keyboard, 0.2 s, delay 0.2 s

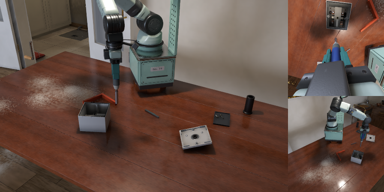R -120 549 1167, -1 100 0, -20 0 98, 29. Camera 820, 0 49 87, 100 -1 0

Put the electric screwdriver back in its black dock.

> d44 r3 w9 q6 x29
